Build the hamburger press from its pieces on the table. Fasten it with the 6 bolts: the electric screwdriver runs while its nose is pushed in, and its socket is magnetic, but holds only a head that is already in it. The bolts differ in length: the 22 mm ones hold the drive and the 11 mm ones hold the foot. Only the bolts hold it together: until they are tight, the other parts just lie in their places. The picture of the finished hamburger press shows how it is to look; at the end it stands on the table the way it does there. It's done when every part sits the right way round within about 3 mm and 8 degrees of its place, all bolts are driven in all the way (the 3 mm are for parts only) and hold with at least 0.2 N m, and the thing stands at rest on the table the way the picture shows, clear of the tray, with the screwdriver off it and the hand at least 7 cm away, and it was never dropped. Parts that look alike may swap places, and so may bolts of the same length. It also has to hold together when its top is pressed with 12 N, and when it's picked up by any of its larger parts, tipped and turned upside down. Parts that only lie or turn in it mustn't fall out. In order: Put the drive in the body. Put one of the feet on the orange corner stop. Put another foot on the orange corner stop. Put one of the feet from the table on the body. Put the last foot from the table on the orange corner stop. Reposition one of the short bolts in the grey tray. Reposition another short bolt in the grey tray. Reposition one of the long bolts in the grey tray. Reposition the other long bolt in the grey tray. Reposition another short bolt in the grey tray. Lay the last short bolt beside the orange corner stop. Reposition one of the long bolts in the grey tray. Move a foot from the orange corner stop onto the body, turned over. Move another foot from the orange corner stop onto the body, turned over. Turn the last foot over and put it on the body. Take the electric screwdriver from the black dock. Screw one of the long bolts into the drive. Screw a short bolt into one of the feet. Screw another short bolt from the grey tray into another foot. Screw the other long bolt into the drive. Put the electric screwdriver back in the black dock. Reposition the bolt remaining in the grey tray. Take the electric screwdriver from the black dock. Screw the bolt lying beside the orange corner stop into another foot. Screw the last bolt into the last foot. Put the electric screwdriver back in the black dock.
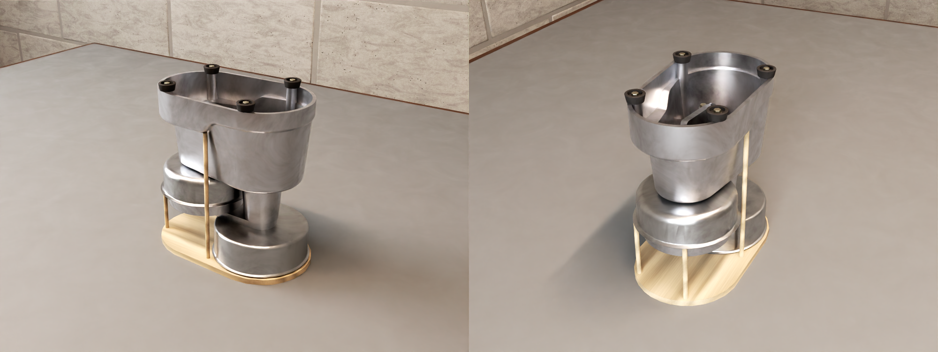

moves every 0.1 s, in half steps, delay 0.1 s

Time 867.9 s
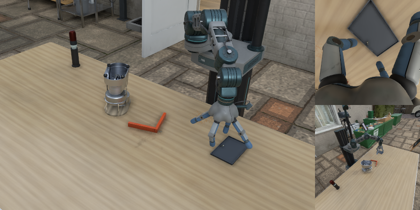C533 R566712520500600500439500421081t500452657i624500638m500552658r376500638e558619586

Rt500512476m500488478
Rt500511483m500488476
Rt500511491m500489483
Rt500509497m500490491
Rt500513499m500491496
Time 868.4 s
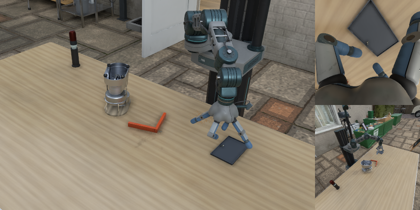C533 R566711520500600500439500421042t500471628i624500638m500532631r376500638e558619586

Rt500512500m500487499
Rt500508500m500488500
Rt500505500m500489500
Rt500503498i499500501m500498497
Rt500506496i495500505m500494494r503500503
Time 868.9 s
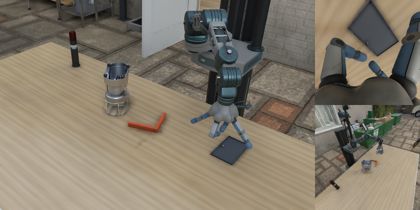C533 R566712520500600500439500421011t500486628i624500638m500516628r376500638e558619586

Rt500507494i493500506m500491491r507500506
Rt500505496i493500506m500492494r507500506
Rt500502499i493500505m500496498r507500506
Rt500495505i506500494m500504507r494500495
R500502500i508500493
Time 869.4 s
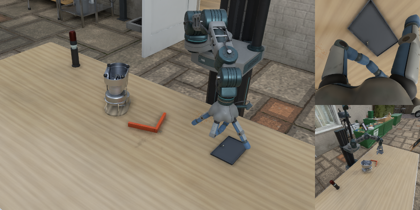C533 R566712520500600500439500421000t500493623i616500645m500508621r383500644e558619586

R502504502500498500500r494500494
R505518505500496500500r497500497
R506540509500494500500t500498500m500502500e500522500
R506546507t500495500m500505500
R502534502
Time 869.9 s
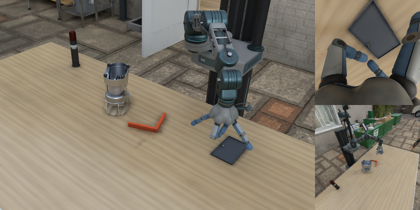C533 R567716521500600500441500419006t500487627i624500638m500513628r376500638e558622586

R504520499
hold
hold
hold
R500500500
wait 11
R502504500
